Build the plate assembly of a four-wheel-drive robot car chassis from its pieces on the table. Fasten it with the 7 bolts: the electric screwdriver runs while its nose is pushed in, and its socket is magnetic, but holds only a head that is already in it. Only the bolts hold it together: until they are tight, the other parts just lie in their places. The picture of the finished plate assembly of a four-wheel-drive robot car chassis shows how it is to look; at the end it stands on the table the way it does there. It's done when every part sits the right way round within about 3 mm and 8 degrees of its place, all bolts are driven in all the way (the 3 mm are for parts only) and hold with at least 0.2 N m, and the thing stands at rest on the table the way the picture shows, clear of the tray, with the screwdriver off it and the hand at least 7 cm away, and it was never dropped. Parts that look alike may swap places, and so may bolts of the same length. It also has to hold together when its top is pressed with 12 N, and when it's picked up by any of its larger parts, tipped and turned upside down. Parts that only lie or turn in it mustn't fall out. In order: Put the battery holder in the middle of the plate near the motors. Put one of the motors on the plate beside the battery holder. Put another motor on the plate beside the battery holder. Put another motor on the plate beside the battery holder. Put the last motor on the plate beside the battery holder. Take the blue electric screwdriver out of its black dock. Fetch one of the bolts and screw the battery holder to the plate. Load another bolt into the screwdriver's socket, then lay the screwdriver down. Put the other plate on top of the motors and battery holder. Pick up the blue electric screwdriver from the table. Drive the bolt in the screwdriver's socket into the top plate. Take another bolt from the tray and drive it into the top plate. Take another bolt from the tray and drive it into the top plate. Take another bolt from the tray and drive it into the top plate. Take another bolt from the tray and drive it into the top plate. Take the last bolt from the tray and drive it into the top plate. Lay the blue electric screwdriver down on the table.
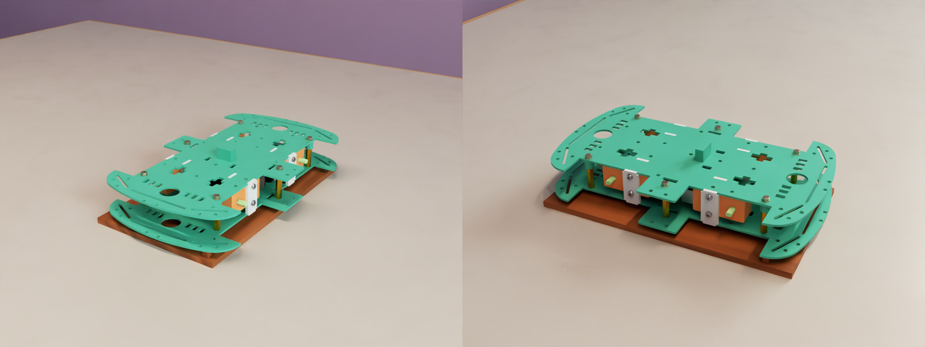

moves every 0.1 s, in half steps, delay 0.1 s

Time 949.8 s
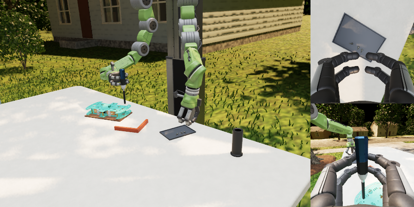C519 R448584604553501415415501447021t518481645i518518645m482519645r482482644e470557704 L530622529491599509557497582013t519515631i518486631m482486631r482514631e542536596

Rt500524488i498465481m498465481r499537478
Ri499465481m499465481r499537478
Ri499465481m499465481r499537478
Ri499465481m499465481r499537478
Ri499465481m499465481r499537478
Ri499465481m499465481r499537478
Ri499465481m499465481r499537478
Ri499465481m499465481r499537478
Ri499465481m499465481r499537478
Ri499465481m499465481r499537478
R498500504i499465481m499465481r499537478
R497504508i499465481m499465481r499537478
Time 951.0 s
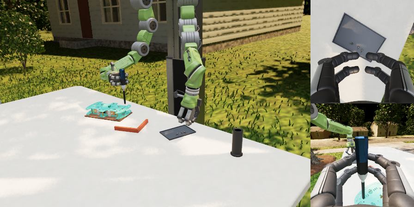C519 R448584604553501415415501447021t519481645i518518645m482519645r482482644e470557704 L530622529491599509557497582013t519515631i518486631m482486631r482514631e542536596

R497506508i499465481m499465481r499537478
R500504506i499465481m499465481r499537478
R500502503i499465481m499465481r499537478
R500502503i499465481m499465481r499537478
Ri499465481m499465481r499537478
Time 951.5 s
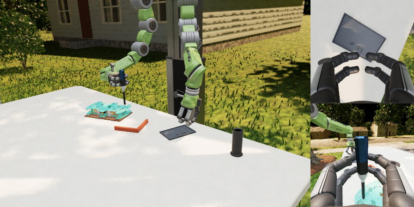C519 R447586605553501415415501447021t519481645i518518645m482519645r482482644e469557704 L530622529491599509557497582013t519515631i518486631m482486631r482514631e542536596

R500502503i499465481m499465481r499537478
R500504503i499465481m499465481r499537478
R501506501i499465481m499465481r499537478
R501506501501500499500i499465481m499465481r499537478
Ri499465481m499465481r499537478
Ri499465481m499465481r499537479
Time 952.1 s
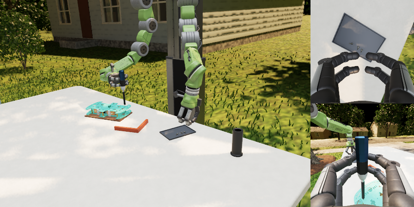C519 R447586605553501415415501447021t519482645i518518645m482518645r482482644e469557703 L530622529491599509557497582013t519515631i518486631m482486631r482514631e542536596

Ri499465481m499465481r499537479
Ri499465481m499465481r499537478
Ri499465481m499465481r499537478
Ri499465481m499465481r499537478
Ri499465481m499465481r499537479
Ri499465481m499465481r499537479
Ri499465481m499465481r499537478
Ri499465481m499465481r499537478
Ri499465481m499465481r499537478
Ri499465481m499465481r499537479
Ri499465481m499465481r499537479
Ri499465481m499465481r499537478
R503500506i499465481m499465481r499537478
R503496506i499465481m499465481r499537479
R503494503i499465481m499465481r499537479
R501494501i499465481m499465480r499537478
Ri499465481m499465480r499537478
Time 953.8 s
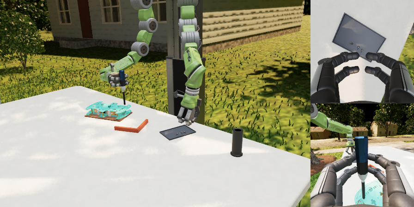C519 R447586605553501415415502447021t519481645i518518645m482519645r482482644e469557704 L530622529491599509557497582013t519515631i518486631m482486631r482514631e542536596

Ri499465481m499465481r499537479
R500496503i499465481m499465481r499537479
Ri499465481m499465481r499537479
Ri499465481m499465481r499537479
R500498503i499465481m499465481r499537478
Ri499465481m499465481r499537478
Ri499465481m499465481r499537479
R500500503i499465481m499465481r499537479
Ri499465481m499465481r499537479
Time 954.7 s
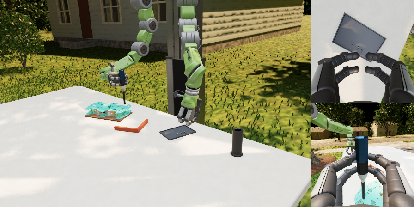C519 R447585605553501415415502447021t519482645i518518645m482519645r482482644e469557704 L530622529491599509557497582013t519515631i518486631m482486631r482514631e542536596

R500502503i499465481m499465481r499537478
R500502503i499465481m499465481r499537478
R500502503i499465481m499465481r499537479
R500504503i499465481m499465481r499537479
Ri499465481m499465481r499537478
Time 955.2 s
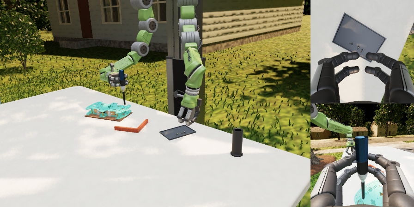C519 R447586605553501415415502447021t519482645i518518645m482518645r482482644e469557703 L530622529491599509557497582013t519515631i518486631m482486631r482514631e542536596

R500506503i499465481m499465481r499537478
Ri499465481m499465481r499537478
Ri499465481m499465481r499537478
Ri499465481m499465481r499537478
Ri499465481m499465481r499537478
Rt500524489i499465481m499465481r499537478
Ri499465481m499465481r499537478
Ri499465481m499465481r499537478
Ri499465481m499465481r499537478
Ri499465481m499465481r499537478
Ri499465481m499465481r499537478
Ri499465481m499465481r499537478
Ri499465481m499465481r499537478
Ri499465481m499465481r499537478
Ri499465481m499465481r499537478
R503502503i499465481m499465481r499537478
R503498503i499465481m499465481r499537478
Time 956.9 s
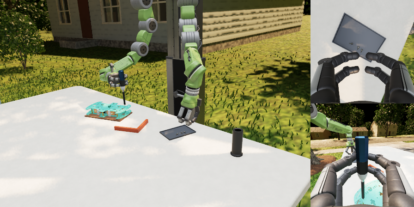C519 R447586605553501415415502447021t519482645i518518645m482518645r482482644e468557703 L530622529491599509557497582013t519515631i518486631m482486631r482514631e542536596

R503496503i499465481m499465481r499537478
R503494503i499465481m499465481r499537478
Ri499465481m499465480r499537478
R501494501i499465481m499465481
Ri499465481m499465481
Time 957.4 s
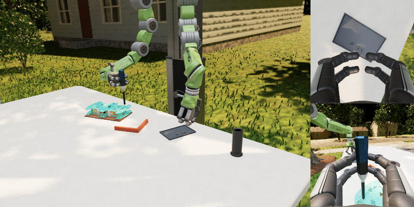C519 R447585605553501415415502447021t519482645i518518645m482519645r482482644e469557704 L530622529491599509557497582013t519515631i518486631m482486631r482514631e542536596

Ri499465481m499465481
Ri499465481m499465481
Ri499465481m499465481
Ri499465481m499465481
Ri499465481m499465481
R500498503i499465481m499465481
R500500503i499465481m499465481
Ri499465481m499465481
R500500503i499465481m499465481
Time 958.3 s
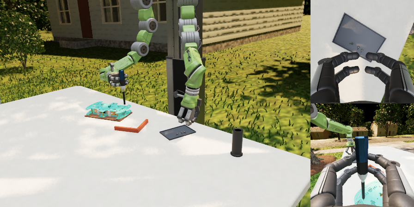C519 R447585605553501415415502447021t519482645i518518645m482519645r482482644e469557704 L530622529491599509557497582013t519515631i518486631m482486631r482514631e542536596

R500502503i499465481m499465481
R503504503i499465481m499465481
R503504503i499465481m499465481
R501502501i499465481m499465481
Ri499465481m499465481
